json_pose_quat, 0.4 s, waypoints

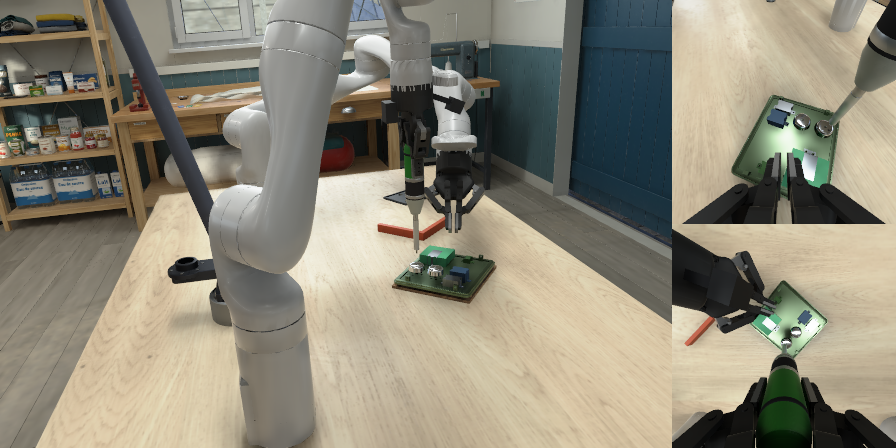R 357 35 1006, 2 3 -100, 0 -100 -3, 37. L 452 79 863, -23 -61 -76, -94 35 0, 6. Camera 70 -945 1265, 12 93 -34, 99 -16 -7
{"right": {"position": [0.357, 0.035, 1.006], "rotation": [0.014, -1.000, 0.000, -0.010], "gripper": 0.037}, "left": {"position": [0.452, 0.079, 0.863], "rotation": [0.286, 0.536, -0.770, 0.196], "gripper": 0.006}}

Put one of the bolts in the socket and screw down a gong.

{"right": {"position": [0.358, 0.034, 0.992], "rotation": [0.004, -1.000, 0.001, -0.004], "gripper": 0.028}, "left": {"position": [0.452, 0.041, 0.818], "rotation": [0.253, 0.547, -0.778, 0.179], "gripper": 0.008}}
